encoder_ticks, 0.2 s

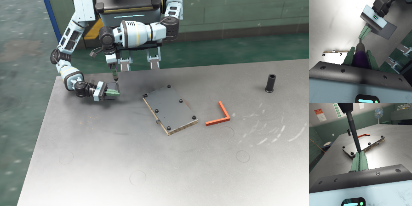R joints 46 40 -39 98 -51 45 -87, 476 -93 101, 18 98 -8, 98 -18 0, 2. L joints 123 -3 -84 76 -85 97 -1, 478 -87 262, 0 0 -100, -99 -17 0, 34. Torso joints 415. Base. Camera 1749 168 1287, -70 -4 -71, 2 100 -8
2572,2507,1601,3161,1464,2562,1056,2,3443,2017,1092,2908,1082,3155,2032,34,415,0,0,2048

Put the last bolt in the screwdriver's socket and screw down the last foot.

2572,2508,1601,3162,1464,2561,1057,14,3442,2017,1090,2909,1082,3156,2031,0,415,0,0,2048
